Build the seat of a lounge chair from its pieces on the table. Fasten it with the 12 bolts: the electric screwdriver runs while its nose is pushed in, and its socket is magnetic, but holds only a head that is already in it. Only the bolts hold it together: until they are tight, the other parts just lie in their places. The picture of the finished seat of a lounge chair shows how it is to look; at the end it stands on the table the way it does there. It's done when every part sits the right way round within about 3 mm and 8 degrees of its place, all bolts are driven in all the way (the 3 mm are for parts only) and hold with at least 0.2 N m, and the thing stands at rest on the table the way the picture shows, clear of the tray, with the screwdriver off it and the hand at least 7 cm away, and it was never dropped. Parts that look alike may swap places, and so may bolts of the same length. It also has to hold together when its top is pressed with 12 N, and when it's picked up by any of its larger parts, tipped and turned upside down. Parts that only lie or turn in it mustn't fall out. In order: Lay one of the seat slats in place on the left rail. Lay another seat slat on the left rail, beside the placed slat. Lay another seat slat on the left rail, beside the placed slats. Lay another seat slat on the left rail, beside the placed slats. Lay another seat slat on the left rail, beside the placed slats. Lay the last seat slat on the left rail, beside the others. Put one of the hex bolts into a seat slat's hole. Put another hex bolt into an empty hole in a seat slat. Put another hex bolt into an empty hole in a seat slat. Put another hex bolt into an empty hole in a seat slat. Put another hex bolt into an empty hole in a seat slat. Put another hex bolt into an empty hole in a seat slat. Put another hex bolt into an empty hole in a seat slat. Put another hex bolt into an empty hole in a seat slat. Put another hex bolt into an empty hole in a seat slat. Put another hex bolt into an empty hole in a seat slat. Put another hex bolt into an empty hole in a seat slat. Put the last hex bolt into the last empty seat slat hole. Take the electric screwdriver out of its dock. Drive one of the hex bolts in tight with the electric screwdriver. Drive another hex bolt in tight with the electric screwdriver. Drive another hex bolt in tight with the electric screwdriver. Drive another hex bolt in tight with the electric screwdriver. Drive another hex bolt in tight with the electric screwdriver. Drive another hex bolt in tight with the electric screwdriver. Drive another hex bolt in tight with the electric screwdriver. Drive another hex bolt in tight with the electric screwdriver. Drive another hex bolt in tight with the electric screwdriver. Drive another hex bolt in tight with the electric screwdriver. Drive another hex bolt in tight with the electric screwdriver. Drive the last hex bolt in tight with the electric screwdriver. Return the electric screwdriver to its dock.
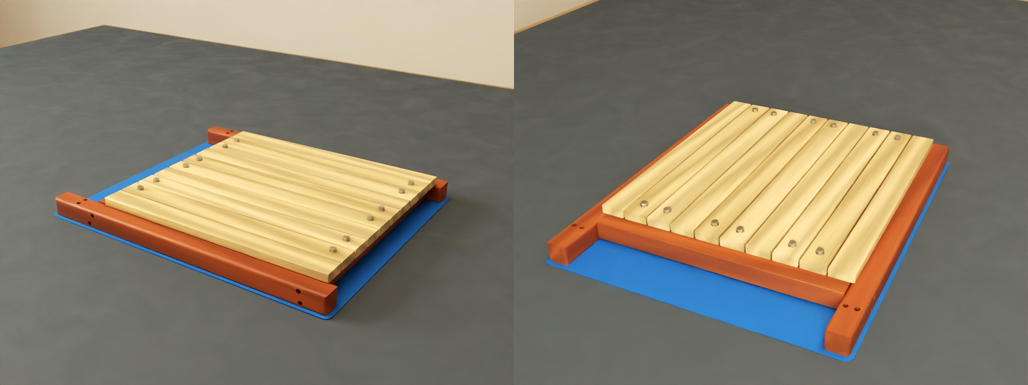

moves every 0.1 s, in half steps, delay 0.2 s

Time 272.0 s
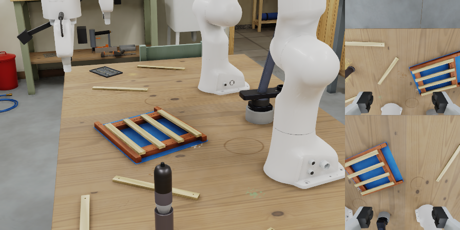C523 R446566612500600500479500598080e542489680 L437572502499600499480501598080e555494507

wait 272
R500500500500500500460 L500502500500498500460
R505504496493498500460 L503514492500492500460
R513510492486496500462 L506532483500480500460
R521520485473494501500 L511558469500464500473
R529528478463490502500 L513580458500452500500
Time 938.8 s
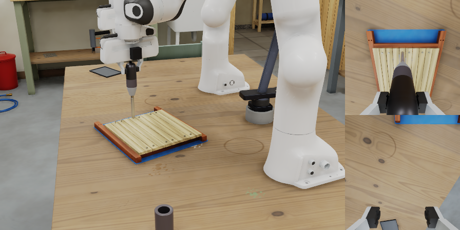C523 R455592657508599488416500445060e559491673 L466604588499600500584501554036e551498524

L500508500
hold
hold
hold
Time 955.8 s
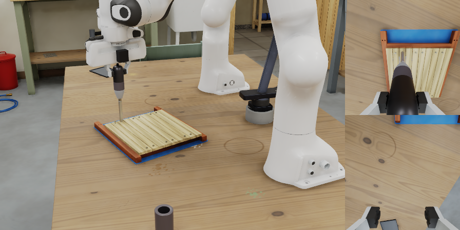C523 R455592657508599488416500445060e559491673 L456604581499600500584501554036e546500523

hold
hold
hold
L500508500
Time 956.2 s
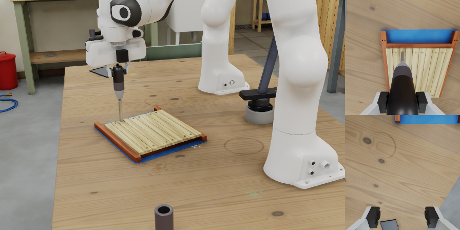C523 R455592657508599488416500445060e559491673 L456604581499600500584501554036e546500523

hold
hold
hold
hold
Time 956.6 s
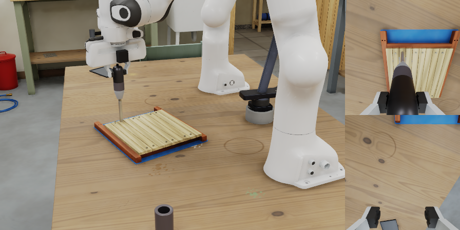C523 R455592657508599488416500445060e559491673 L456605581499600500584501554036e545500523

hold
hold
hold
hold
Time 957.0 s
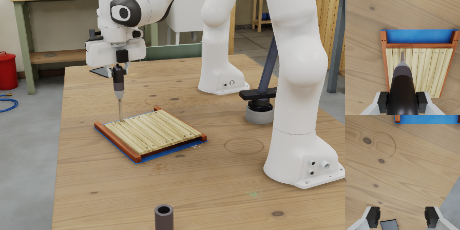C523 R455592657508599488416500445060e559491673 L456605581499600500584501554036e545500523

hold
hold
L502506501
hold
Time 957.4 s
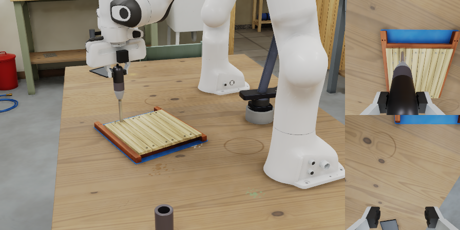C523 R455592657508599488416500445060e559491673 L456605581499600500583501555036e545500523

hold
L501508498
hold
hold
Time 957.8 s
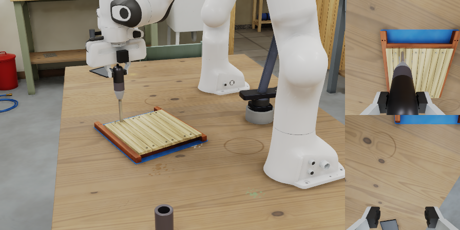C523 R455592657508599488416500445060e559491673 L456605581499600500584501554036e545500523

hold
hold
L500508500
hold
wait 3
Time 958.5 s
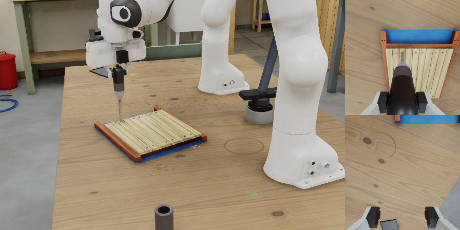C523 R455592657508599488416500445060e559491673 L456605581499600500584501554036e545500523

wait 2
L500502500
L500492500
L499476497
L494460494
L483456489
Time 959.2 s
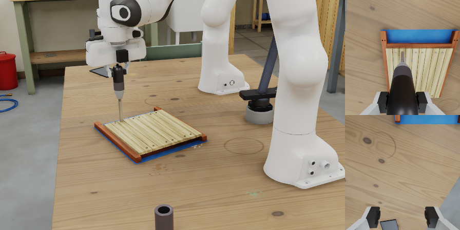C523 R455592657508599488416500445060e559491673 L456604581499600500584501554036e546500523

L472476484
L475496484
L485502490
hold
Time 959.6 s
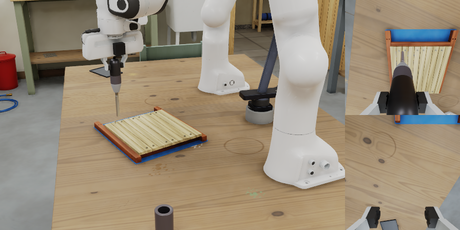C523 R455592657508599488416500445060e559491673 L453598579499600500584501554036e547499522

hold
hold
hold
hold
hold
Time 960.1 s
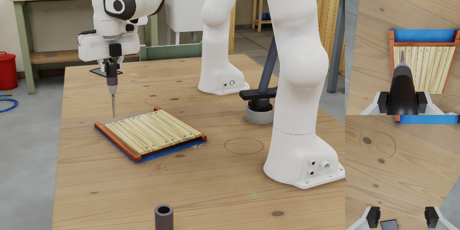C523 R455592657508599488416500445060e559491673 L452599578499600500584501554036e546499522

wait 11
L500502500
L500506500
L500508500
L500506500
L500504500
L500504500
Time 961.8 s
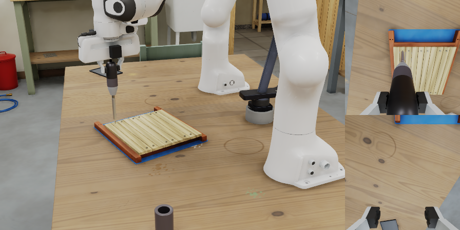C523 R455592657508599488416500445060e559491673 L452600578499600500584501554036e545500522

hold
hold
L500498500
L500500500
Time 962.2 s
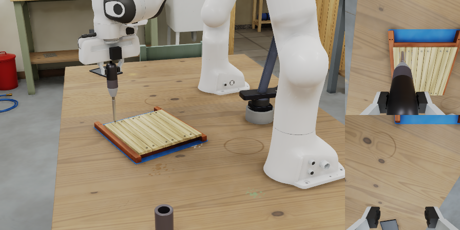C523 R455592657508599488416500445060e559491673 L452601578499600500584501554036e545500522

hold
L500500500
L500500500
hold
hold
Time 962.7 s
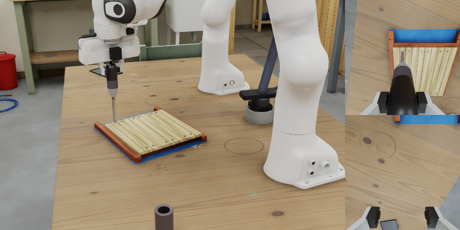C523 R455592657508599488416500445060e559491673 L452602578499600500584501554036e545500522

L500500500
hold
hold
hold
hold
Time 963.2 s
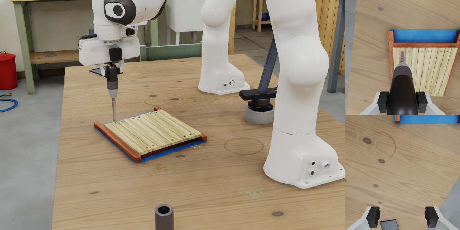C523 R455592657508599488416500445060e559491673 L452602578499600500584501554036e544500522

hold
L500500500
L500504500
hold
L500504500
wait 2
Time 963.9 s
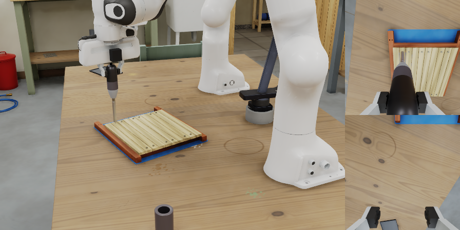C523 R455592657508599488416500445060e559491673 L452603578499600500584501554036e544500522

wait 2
L500504500
L500506500
L500508500
hold
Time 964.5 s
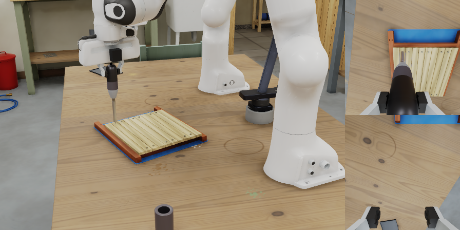C523 R455592657508599488416500445060e559491673 L452603578499600500584501554036e544501522

hold
hold
L501506498
L501508498
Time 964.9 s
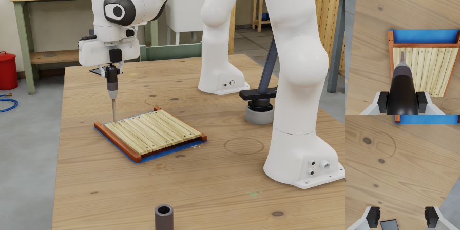C523 R455592657508599488416500445060e559491673 L451603578499600500584501554036e544501522

hold
hold
hold
hold
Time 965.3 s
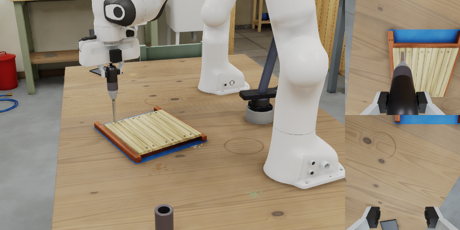C523 R455592657508599488416500445060e559491673 L452603578499600500584501554036e544501522

L500508500
hold
hold
hold
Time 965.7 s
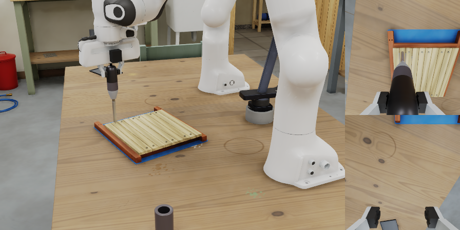C523 R455592657508599488416500445060e559491673 L451603578499600500584501554036e544501522

L503508499
hold
L500508500
L500508500
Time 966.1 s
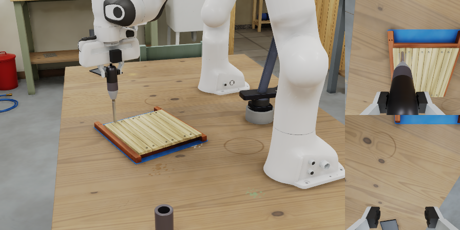C523 R455592657508599488416500445060e559491673 L452604578499600500584501554036e544501522

hold
hold
hold
hold
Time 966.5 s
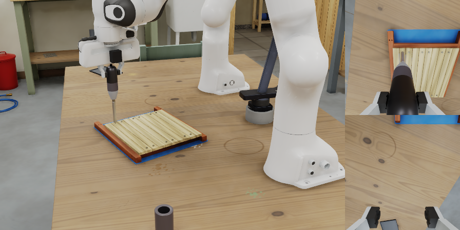C523 R455592657508599488416500445060e559491673 L452604578499600500584501554036e544501522

L501508498
hold
L500508500
L500508500
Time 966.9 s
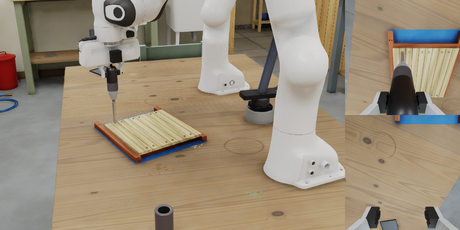C523 R455592657508599488416500445060e559491673 L452604578499600500584501554036e544501522

hold
hold
L501508498
hold
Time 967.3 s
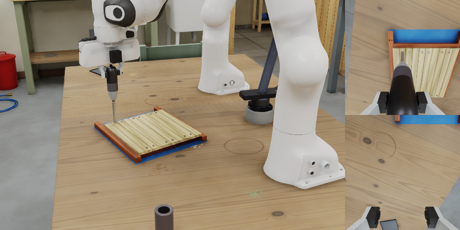C523 R455592657508599488416500445060e559491673 L451604578499600500584501554036e543501522

hold
hold
L502508501
hold
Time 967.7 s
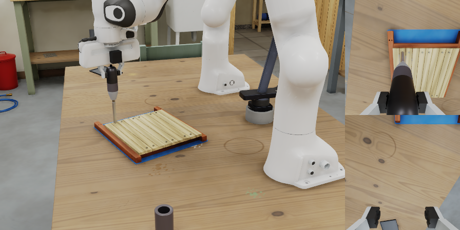C523 R455592657508599488416500445060e559491673 L451604578499600500584501554036e543501522

hold
L501508498
hold
hold
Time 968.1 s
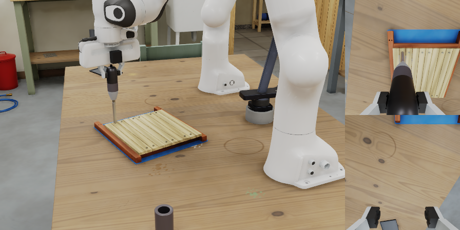C523 R455592657508599488416500445060e559491673 L452604578499600500584501554036e543501522

L500508500
hold
hold
hold
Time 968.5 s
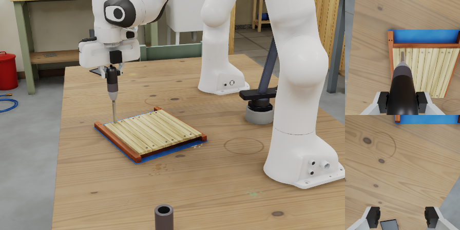C523 R455592657508599488416500445060e559491673 L452604578499600500584501554036e543501522

hold
hold
hold
hold
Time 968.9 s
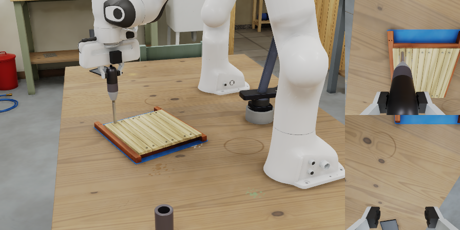C523 R455592657508599488416500445060e559491673 L451604578499600500584501554036e543501522

hold
L501508498
hold
hold
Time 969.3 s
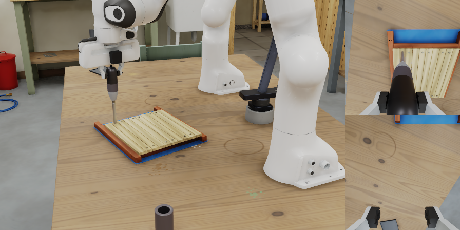C523 R455592657508599488416500445060e559491673 L451604578499600500584501554036e543501522

hold
L502508501
hold
hold
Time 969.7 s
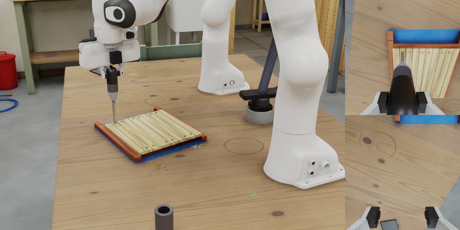C523 R455592657508599488416500445060e559491673 L451605578499600500584501554036e543501522

hold
hold
hold
L500508500
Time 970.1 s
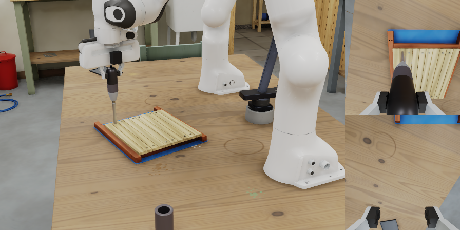C523 R455592657508599488416500445060e559491673 L452605578499600500583501555036e543501522

hold
hold
hold
hold
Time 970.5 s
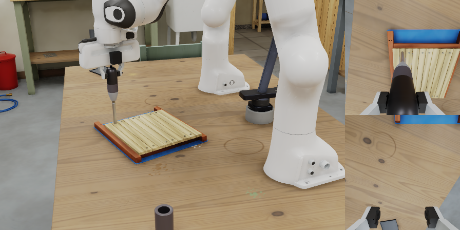C523 R455592657508599488416500445060e559491673 L451605578499600500584501554036e543501522

hold
hold
hold
hold
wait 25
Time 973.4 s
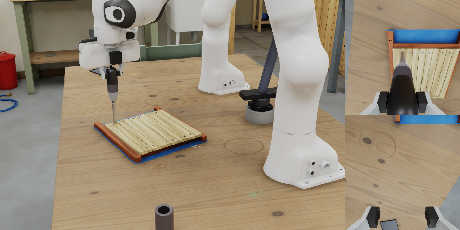C523 R455592657508599488416500445060e559491673 L451605578499600500584501554036e543501522

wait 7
L501504498
L503492499
L503478499
L503458499
L503432492
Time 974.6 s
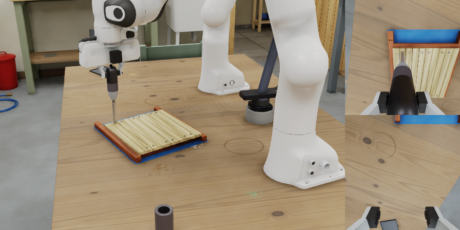C523 R455592657508599488416500445060e559491673 L452604578499600500584501554036e543501522

L503414478
L508414458
L517422434
L524440413
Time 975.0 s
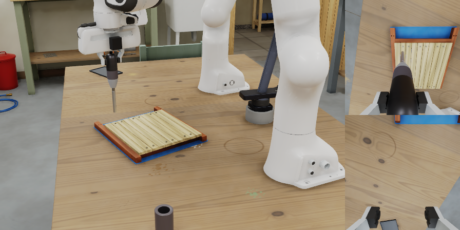C523 R455592657508599488416500445060e559491673 L453590575499600500584501554036e549497521

L528460402
L530474395
L531486394
L530494395
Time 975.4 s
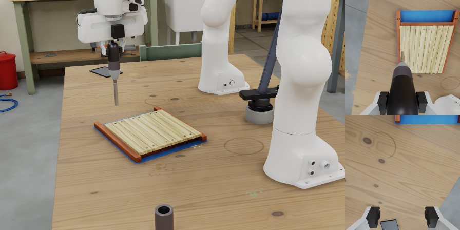C523 R455592657508599488416500445060e559491673 L458580557499600500584501554036e563492516

L532498396
L532500396
L532502396
L532504396
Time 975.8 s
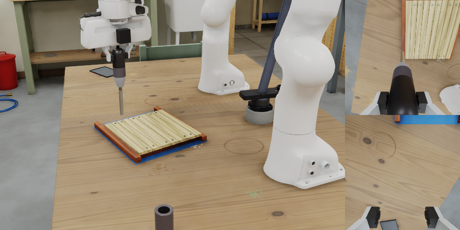C523 R455592657508599488416500445060e559491673 L464579535499600500584501554036e575489513

L532500396
L533500395
L534500393
L536500394
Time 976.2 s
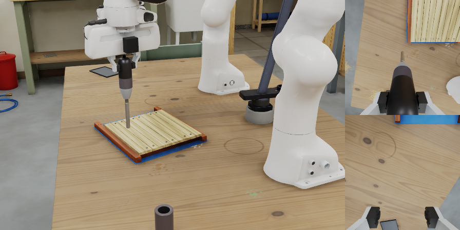C523 R455592657508599488416500445060e559491673 L471579514499600500584501554036e584489511

L533496398
L532494396
L529496397e509500501
L526496395
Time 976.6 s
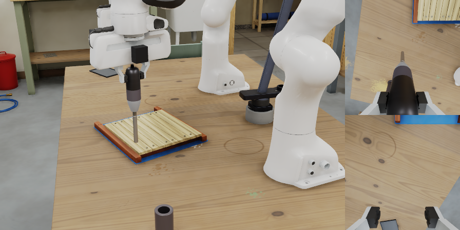C523 R455592657508599488416500445060e559491673 L478579492499600500584501554036e591489509

L526500395
L528500394
L529502397
L531500398
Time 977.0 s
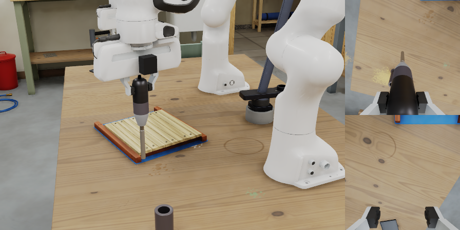C523 R455592657508599488416500445060e559491673 L484579470499600500584501554036e592489508

L532500396
L533498395
Re501502491 L531498398
L527498408
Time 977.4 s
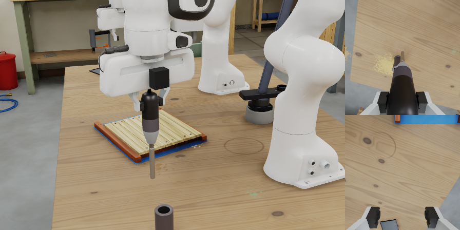C523 R455592657508599488416500445060e559491673 L491580448499600500584501554036e590489506

L520500429
L512500453
L504500479
L502498494500500500500
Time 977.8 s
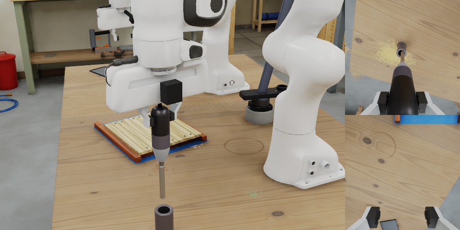C523 R455592657508599488416500445060e559491672 L496580431499600500584500554036e586489502

hold
hold
hold
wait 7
L498504499
